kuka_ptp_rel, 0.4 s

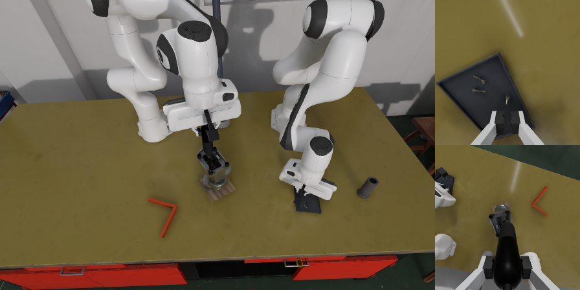R joints 2 -8 33 115 5 72 18, 481 -48 412, 0 0 -100, 25 -97 0, 33. L joints -5 19 8 150 -16 11 -195, 477 313 36, 0 0 -100, -54 -84 0, 8. Camera 969 -6 884, -67 -2 -74, 2 100 -4

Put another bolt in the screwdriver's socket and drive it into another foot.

R: GRIP(0.4)
L: PTP_REL {A1 -0.40, A2 0.33, A3 0.44, A4 -0.24, A5 0.17, A6 0.22, A7 -0.29}
L: GRIP(9.1)
